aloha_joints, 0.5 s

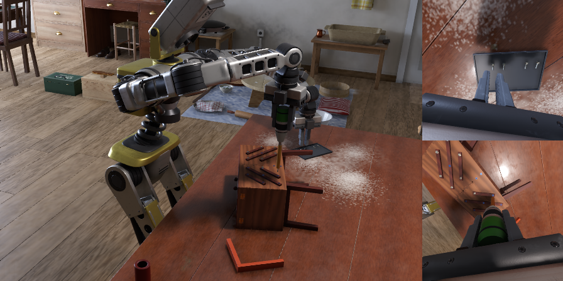R joints 115 17 -98 71 -67 97 -36, 498 -72 329, 0 0 -100, 100 0 0, 37. L joints 71 76 -89 93 -96 72 152, 401 444 47, 0 1 -100, 71 70 0, 12. Torso joints 381. Base. Camera 987 -1352 885, -45 79 -41, 86 50 2
[1.235, 1.333, -1.556, 1.627, -1.679, 1.265, 2.661, 0.11, 1.999, 0.301, -1.703, 1.239, -1.176, 1.701, -0.636, 0.33, 0.381, 0.000, 0.000, 0.000]

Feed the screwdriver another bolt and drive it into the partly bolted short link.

[1.235, 1.334, -1.556, 1.627, -1.679, 1.264, 2.660, 0.11, 1.980, 0.303, -1.709, 1.259, -1.188, 1.678, -0.623, 0.00, 0.381, 0.000, 0.000, 0.000]
